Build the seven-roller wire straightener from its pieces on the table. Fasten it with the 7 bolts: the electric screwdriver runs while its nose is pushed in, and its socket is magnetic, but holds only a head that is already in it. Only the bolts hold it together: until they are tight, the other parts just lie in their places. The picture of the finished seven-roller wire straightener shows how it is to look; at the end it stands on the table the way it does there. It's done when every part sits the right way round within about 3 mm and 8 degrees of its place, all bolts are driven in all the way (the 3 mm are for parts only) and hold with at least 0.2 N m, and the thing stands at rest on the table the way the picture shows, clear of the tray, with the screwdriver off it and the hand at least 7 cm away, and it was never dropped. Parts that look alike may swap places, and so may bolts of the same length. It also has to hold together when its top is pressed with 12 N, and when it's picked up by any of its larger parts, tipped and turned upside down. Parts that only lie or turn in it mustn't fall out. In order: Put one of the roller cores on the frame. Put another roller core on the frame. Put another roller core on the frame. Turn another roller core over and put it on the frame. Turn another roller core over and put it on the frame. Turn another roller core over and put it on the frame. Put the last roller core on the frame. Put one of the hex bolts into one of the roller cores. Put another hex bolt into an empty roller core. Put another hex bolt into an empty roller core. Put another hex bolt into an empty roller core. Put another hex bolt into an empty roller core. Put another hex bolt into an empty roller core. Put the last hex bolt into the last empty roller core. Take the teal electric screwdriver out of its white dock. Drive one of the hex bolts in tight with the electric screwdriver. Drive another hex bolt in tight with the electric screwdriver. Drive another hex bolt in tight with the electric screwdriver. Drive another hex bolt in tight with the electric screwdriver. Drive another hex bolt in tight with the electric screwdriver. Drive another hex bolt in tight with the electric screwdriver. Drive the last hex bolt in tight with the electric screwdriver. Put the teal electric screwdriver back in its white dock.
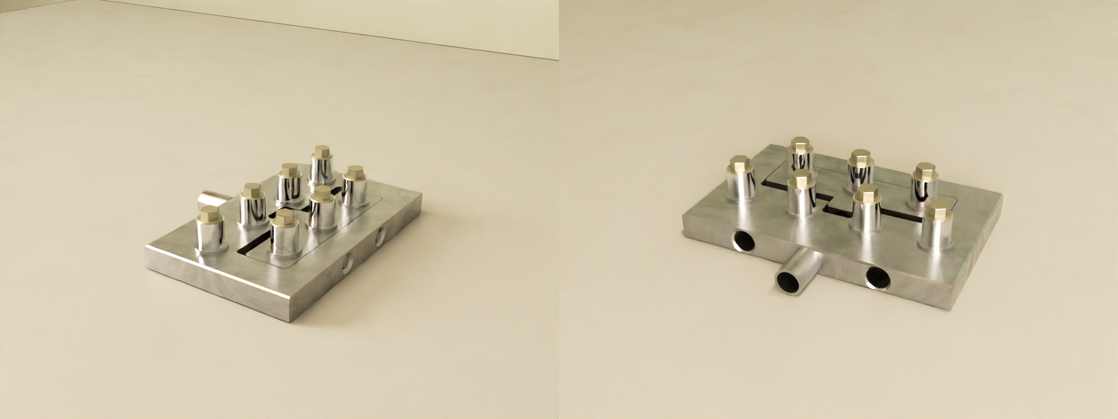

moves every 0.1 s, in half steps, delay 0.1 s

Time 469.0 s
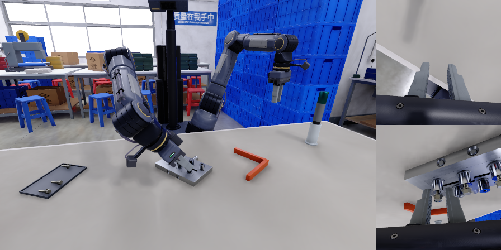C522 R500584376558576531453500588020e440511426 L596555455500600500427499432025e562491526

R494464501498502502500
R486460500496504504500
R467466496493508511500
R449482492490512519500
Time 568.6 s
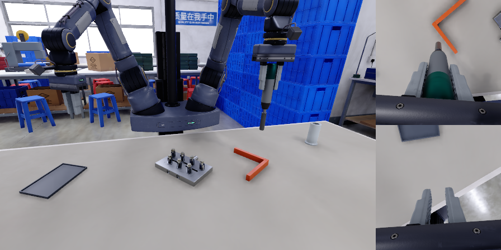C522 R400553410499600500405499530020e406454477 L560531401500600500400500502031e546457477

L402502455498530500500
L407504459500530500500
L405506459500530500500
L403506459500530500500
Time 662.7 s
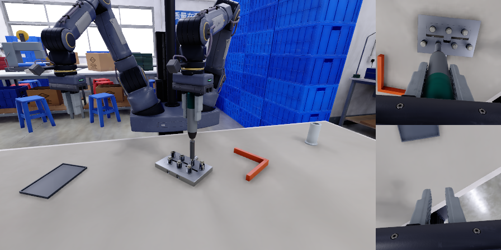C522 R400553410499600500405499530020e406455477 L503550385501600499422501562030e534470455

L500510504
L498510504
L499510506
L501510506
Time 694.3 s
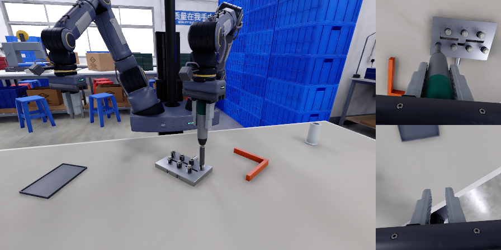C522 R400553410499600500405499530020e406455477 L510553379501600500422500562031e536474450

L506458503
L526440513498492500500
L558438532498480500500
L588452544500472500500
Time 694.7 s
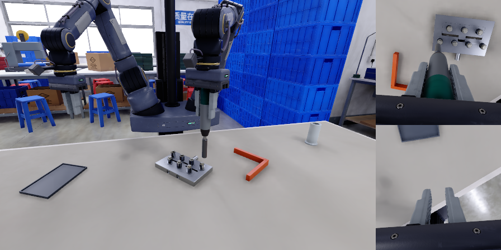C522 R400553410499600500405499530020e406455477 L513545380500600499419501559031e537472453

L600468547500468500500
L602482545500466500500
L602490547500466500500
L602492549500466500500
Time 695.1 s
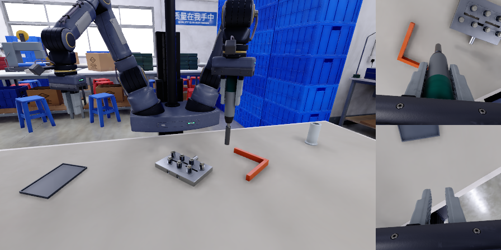C522 R400553410499600500405499530020e406455477 L534539389500600499408500539031e547464464

L603490550500466500500
L600488549500466500500
L602488549500466500500
L600488547500466500500
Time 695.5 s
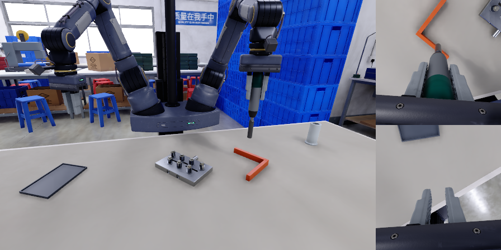C522 R400553410499600500405499530020e406455477 L555538399500600499401500515031e555460475

L598488545500466500500
L598488543500468500500
L598488545500468500500
L600488547498466498500
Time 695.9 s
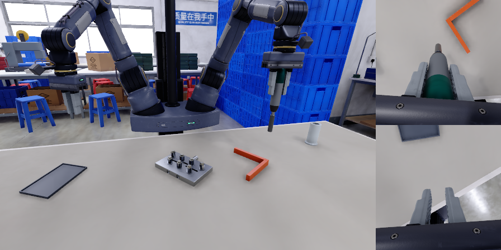C522 R400553410499600500405499530020e406455477 L576536408500600499400500491031e560459483

L603488550498466498500
L605490550500466498500
L600490549500466500500
L600488549500466500500
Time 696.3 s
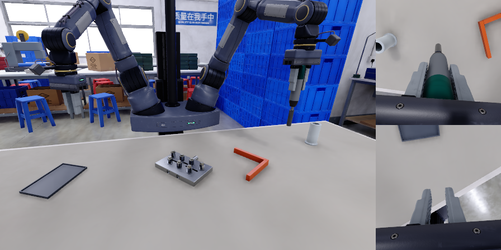C522 R400553410499600500405499530020e406455477 L597534418501600498406500467031e564458489

L601486551500466500500
L599490551500466498500
L598496549500466498500
L590500546500470498500
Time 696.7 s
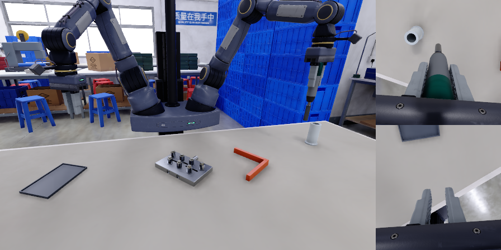C522 R400553410499600500405499530020e406455477 L618533428501600498417500445031e567460490

L573506536498474498500
L549512524498482498500
L523516511500492500500
L507514505
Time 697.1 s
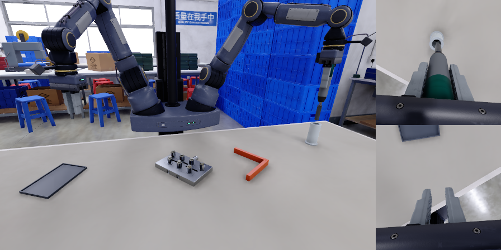C522 R401553410499600500405499530020e406455477 L631535435502600498426500432031e572463488

L500506502
hold
hold
hold
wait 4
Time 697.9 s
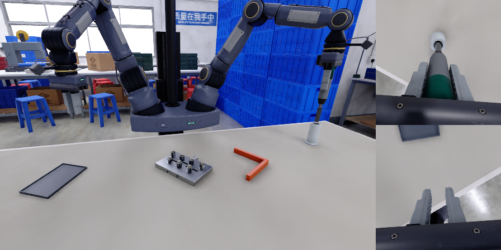C522 R401553410499600500405499530020e406455477 L632537435502600498427500432031e573463487

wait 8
L498498502
L500508500
L500524500
L500548502
L500566502
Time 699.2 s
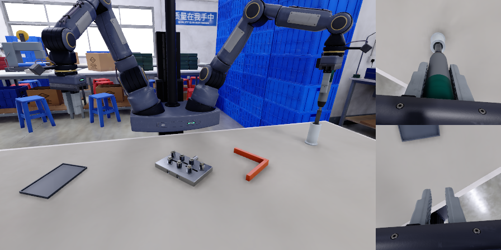C522 R400553410499600500405499530020e406455477 L632541435502600498427500432031e573464486

L498570502500498500500
L498562502
L498546502
L498536502
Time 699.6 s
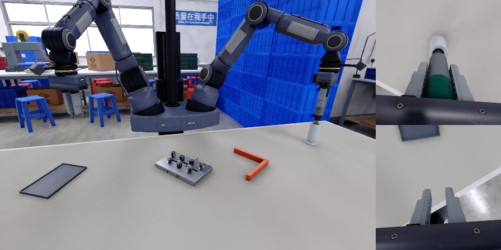C522 R401553410499600500405499530020e406455477 L632555435502600498427500431031e575466483

L498524502
L500512502
L498504502
hold
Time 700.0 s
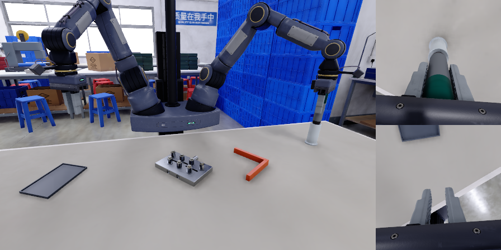C522 R400553410499600500405499530020e406455477 L632560435502600498427500432031e576468482

hold
L500498502
hold
hold
L500500502500500498515
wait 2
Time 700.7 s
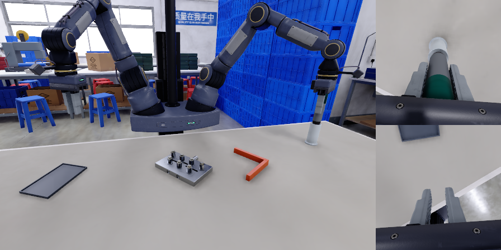C522 R400553410499600500405499530020e406455477 L632560435502600498427500432031e576468482

hold
hold
hold
L498494502
L498482500
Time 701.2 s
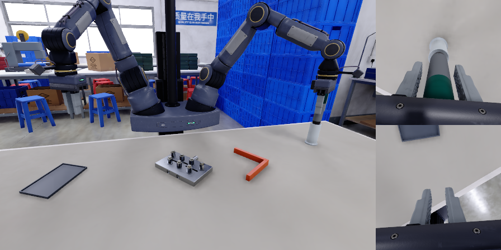C522 R400553410499600500405499530020e406455477 L632560435503600498427500432046e576468482

L498460500
L498430500
L498408502
L496402500
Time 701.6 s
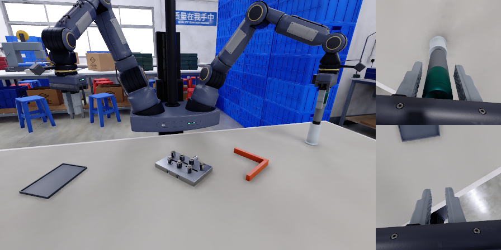C522 R401553410499600500405499530020e406455477 L632552435503600498427500432046e575466484

L485408508
L462428521
L445452533
L438474535
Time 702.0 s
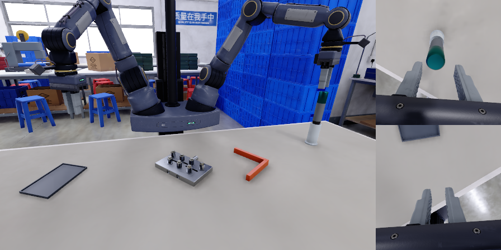C522 R401553410499600500405499530020e406455477 L628534436503600498427500432046e570461490

L447490530
L462498521
L479500512
hold
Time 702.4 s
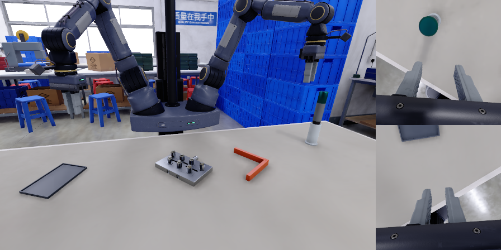C522 R400553410499600500405499530020e406455477 L618531442503600497427500432046e565457501

hold
L498498502
hold
hold
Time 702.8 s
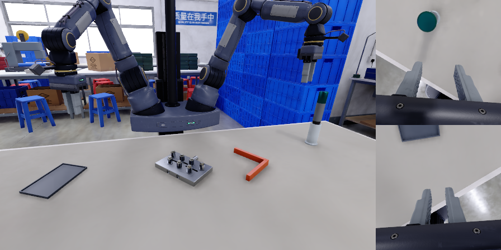C522 R400553410499600500405499530020e406455477 L617531442502600498427500432046e565456502

hold
hold
hold
hold
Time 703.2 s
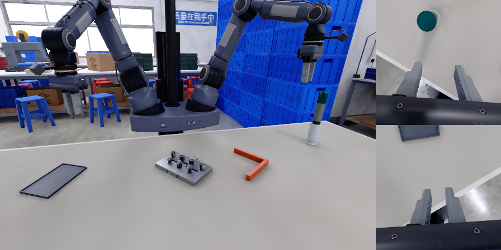C522 R400553410499600500405499530020e406455477 L617531443502600498427500432046e565456502

hold
hold
hold
hold
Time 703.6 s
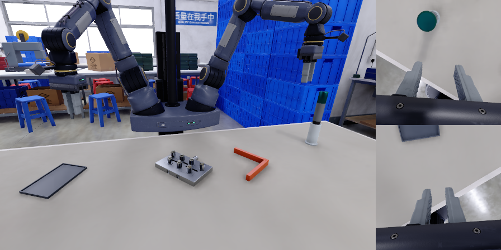C522 R400553410499600500405499530020e406455477 L617531442502600498427500432046e565456502

done
